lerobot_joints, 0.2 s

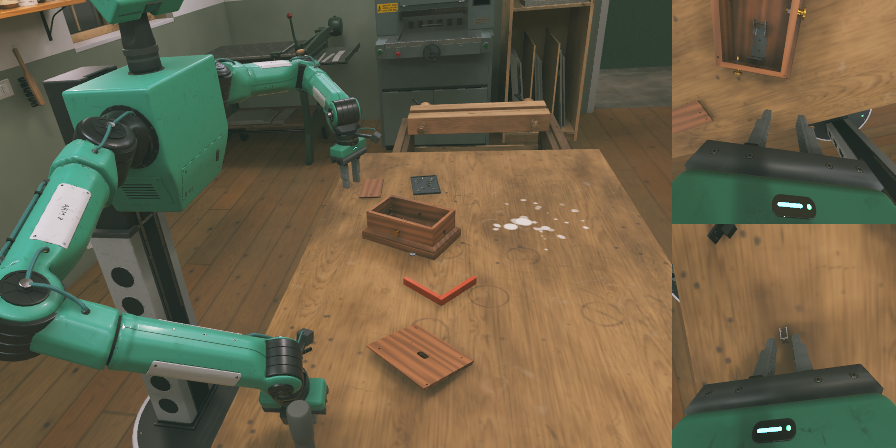R joints 56 74 -90 98 -83 53 -79, 463 -427 30, -3 34 -94, 100 7 0, 24. L joints 69 67 -84 128 -104 85 34, 432 299 183, 0 0 -100, -46 -89 0, 37. Torso joints 692. Base. Camera 737 -1060 801, -23 85 -48, 97 21 -10
{"right_j1.pos": 56.0, "right_j2.pos": 74.0, "right_j3.pos": -89.7, "right_j4.pos": 97.9, "right_j5.pos": -82.6, "right_j6.pos": 53.3, "right_j7.pos": -78.8, "right_grip.pos": 22, "left_j1.pos": 68.9, "left_j2.pos": 67.3, "left_j3.pos": -83.6, "left_j4.pos": 127.6, "left_j5.pos": -104.4, "left_j6.pos": 84.7, "left_j7.pos": 33.7, "left_grip.pos": 34, "t1.pos": 692.2, "forward.pos": 0.0, "left.pos": 0.0, "turn_left.pos": 0.0}

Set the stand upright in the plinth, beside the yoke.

{"right_j1.pos": 55.8, "right_j2.pos": 73.7, "right_j3.pos": -89.8, "right_j4.pos": 97.8, "right_j5.pos": -82.8, "right_j6.pos": 53.1, "right_j7.pos": -78.6, "right_grip.pos": 22, "left_j1.pos": 68.9, "left_j2.pos": 67.3, "left_j3.pos": -83.6, "left_j4.pos": 127.6, "left_j5.pos": -104.4, "left_j6.pos": 84.6, "left_j7.pos": 33.7, "left_grip.pos": 34, "t1.pos": 692.2, "forward.pos": 0.0, "left.pos": -0.2, "turn_left.pos": 0.0}
